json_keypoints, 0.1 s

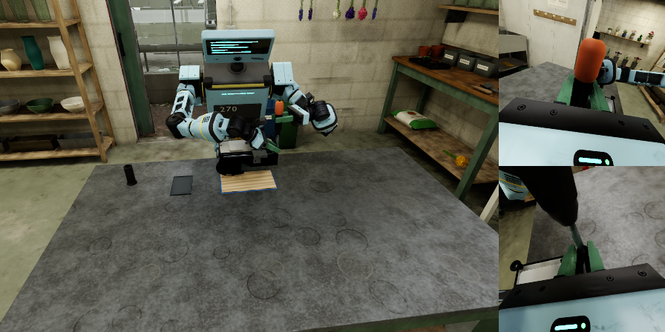R 559 134 974, 0 83 -56, 100 0 0, 22. L 562 127 1117, 26 -97 0, -97 -26 0, 29. Base. Camera 1647 -105 1593, -84 9 -54, 11 99 0
{"right": {"points": [559.2, 34.2, 1040.7, 537.9, 133.7, 973.8, 579.6, 133.8, 973.7]}, "left": {"points": [530.6, 242.6, 1117.2, 538.3, 120.4, 1117.1, 585.6, 133.2, 1117.1]}, "base": [0.0, 0.0, 0.000]}

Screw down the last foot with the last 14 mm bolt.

{"right": {"points": [558.2, 34.5, 1040.3, 547.4, 133.9, 973.3, 567.4, 134.0, 973.2]}, "left": {"points": [530.5, 242.5, 1116.9, 552.0, 124.0, 1117.0, 571.8, 129.4, 1117.0]}, "base": [-0.1, -0.1, 0.000]}
